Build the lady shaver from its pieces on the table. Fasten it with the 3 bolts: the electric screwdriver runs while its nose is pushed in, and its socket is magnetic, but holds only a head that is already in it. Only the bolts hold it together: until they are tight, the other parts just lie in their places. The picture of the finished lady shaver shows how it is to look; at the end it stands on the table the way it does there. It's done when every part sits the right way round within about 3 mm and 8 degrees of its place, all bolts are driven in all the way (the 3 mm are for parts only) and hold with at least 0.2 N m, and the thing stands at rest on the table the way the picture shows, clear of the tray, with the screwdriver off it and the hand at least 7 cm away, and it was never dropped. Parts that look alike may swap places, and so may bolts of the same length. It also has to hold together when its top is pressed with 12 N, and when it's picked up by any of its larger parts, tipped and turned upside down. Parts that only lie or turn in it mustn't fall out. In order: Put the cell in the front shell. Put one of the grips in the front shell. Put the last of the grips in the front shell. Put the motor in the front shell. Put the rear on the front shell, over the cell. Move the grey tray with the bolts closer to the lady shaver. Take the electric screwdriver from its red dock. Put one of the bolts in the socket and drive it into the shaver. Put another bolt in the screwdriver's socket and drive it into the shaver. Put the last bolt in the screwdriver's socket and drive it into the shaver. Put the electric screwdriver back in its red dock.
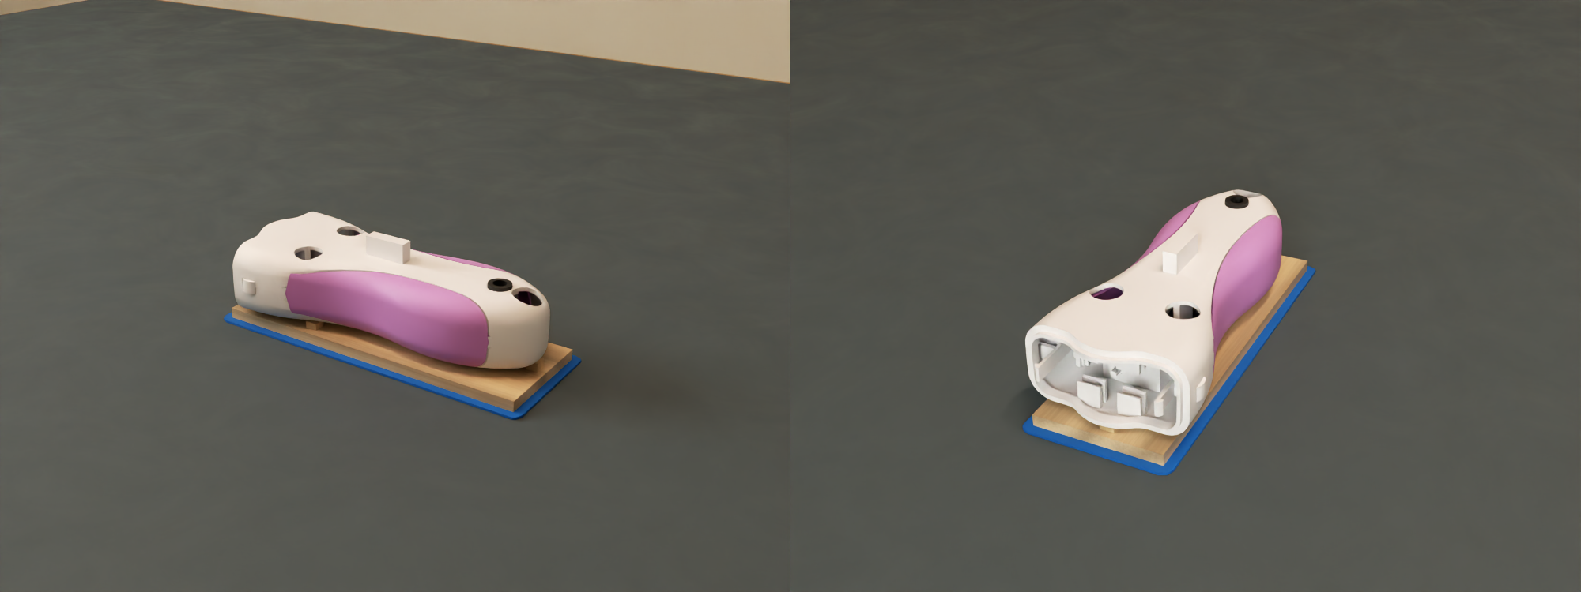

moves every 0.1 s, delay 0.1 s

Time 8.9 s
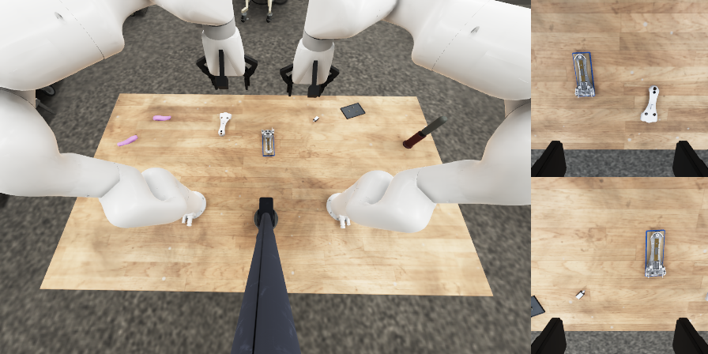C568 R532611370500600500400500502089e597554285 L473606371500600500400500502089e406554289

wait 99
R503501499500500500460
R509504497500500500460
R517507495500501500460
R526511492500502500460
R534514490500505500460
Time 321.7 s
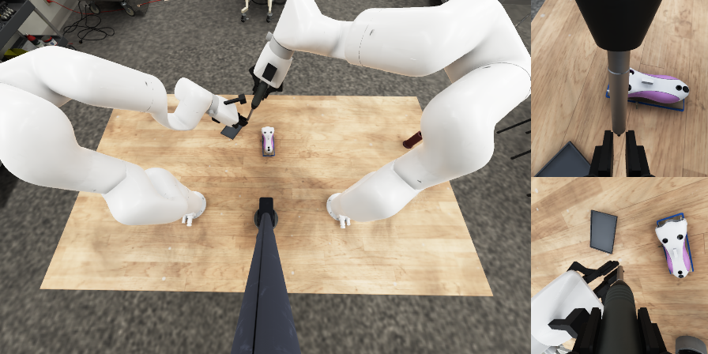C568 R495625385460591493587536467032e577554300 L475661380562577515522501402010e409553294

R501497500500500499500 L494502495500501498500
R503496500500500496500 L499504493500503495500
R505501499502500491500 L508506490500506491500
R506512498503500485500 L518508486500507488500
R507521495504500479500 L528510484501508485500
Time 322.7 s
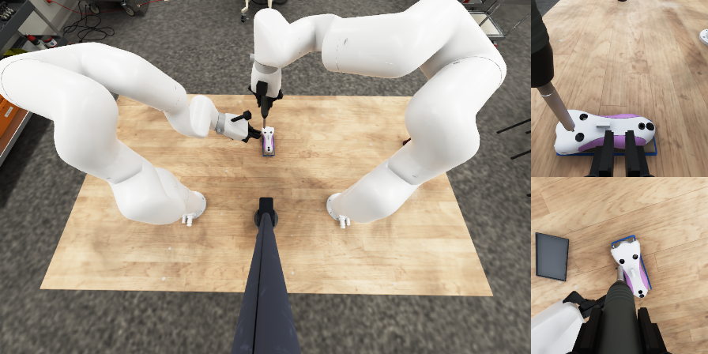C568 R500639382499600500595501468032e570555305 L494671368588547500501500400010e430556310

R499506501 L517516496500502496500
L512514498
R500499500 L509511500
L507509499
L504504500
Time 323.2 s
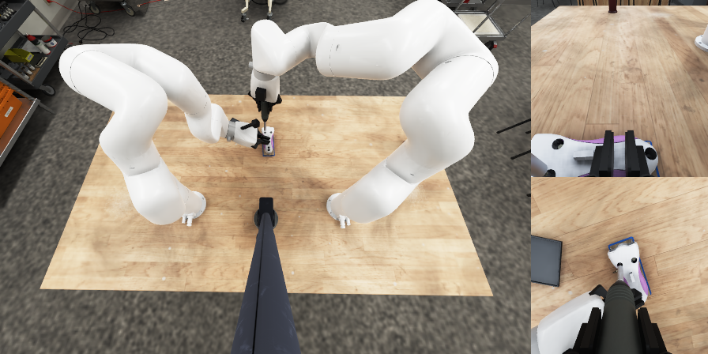C568 R499642382499600500595501468032e570555305 L502678366590543498498500400010e441560316

hold
hold
hold
hold
hold
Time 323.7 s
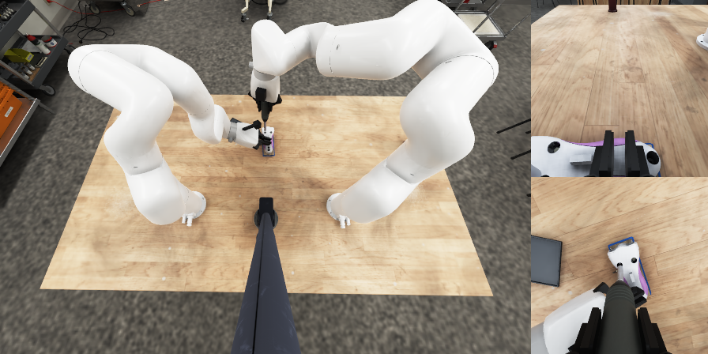C568 R499642382499600500595501468032e570555305 L503679366590543498498500400010e441560316

hold
hold
hold
hold
hold
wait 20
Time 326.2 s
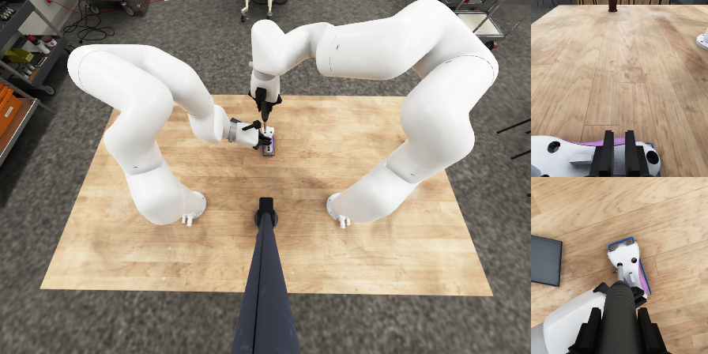C568 R499642382499600500595501468032e570555305 L503679366590543498498500400010e441560316

hold
hold
hold
hold
hold
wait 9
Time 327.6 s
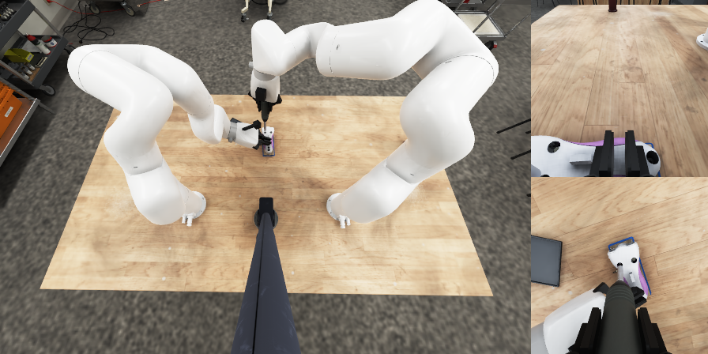C568 R499642382499600500595501468032e570555305 L503679366590543498498500400010e441560316

hold
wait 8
R500501501
R500504501500501500500
R500505500
R500504500
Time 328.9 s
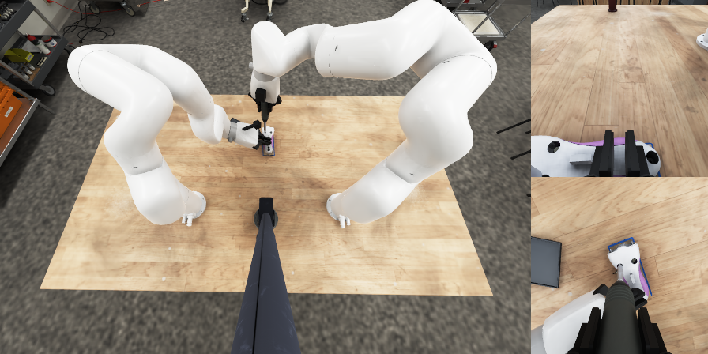C568 R499644383499600500595501467032e569555306 L503679366590543498498500400010e441560316

R500503500
R500503499
R500503500
R500503500
R500503500
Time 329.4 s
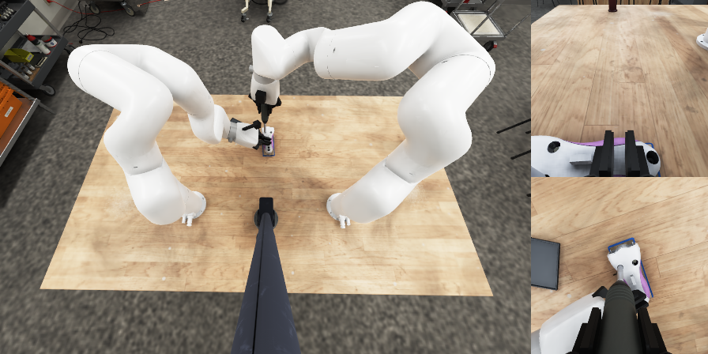C568 R499646383499600500595501468032e569556306 L503679366590543498498500400010e441560316

R499502501
R499501500
R500499500
R500500499
hold
hold
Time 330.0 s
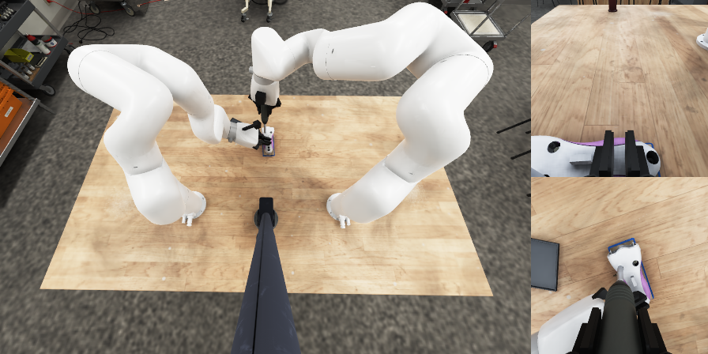C568 R499647383499600501595501468032e569556306 L503679366590543498498500400010e441560316

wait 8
R500501499
R501500499
hold
R499499501
R498497502
R497498502
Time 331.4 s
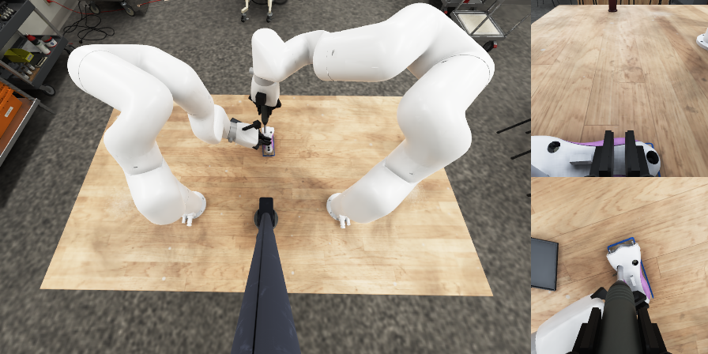C568 R499647383499600500595501468032e569556307 L503679366590543498498500400010e441560316

R498499500
R500498498
R502498498
R502499499
R502501500
